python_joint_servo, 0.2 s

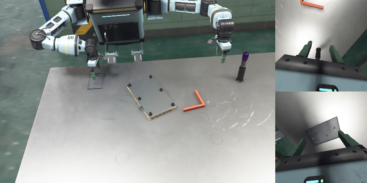R joints 111 44 -105 134 -106 80 13, 340 -160 76, 0 -1 -100, 98 -19 0, 110. L joints 114 77 -76 78 -93 101 -80, 471 593 233, 0 -1 -100, -99 -17 0, 60. Torso joints 407. Base. Camera 1749 168 1287, -70 -4 -71, 2 100 -8
right.servo_j([1.943, 0.760, -1.830, 2.338, -1.847, 1.391, 0.227])
right.gripper.move(0.110)
left.servo_j([1.998, 1.338, -1.330, 1.359, -1.617, 1.767, -1.389])
left.gripper.move(0.060)
torso.move(0.407)
base.move(0.000, 0.000, 0.000)

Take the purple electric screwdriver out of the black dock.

right.servo_j([1.942, 0.759, -1.830, 2.336, -1.846, 1.391, 0.226])
left.servo_j([2.021, 1.346, -1.307, 1.226, -1.655, 1.805, -1.533])
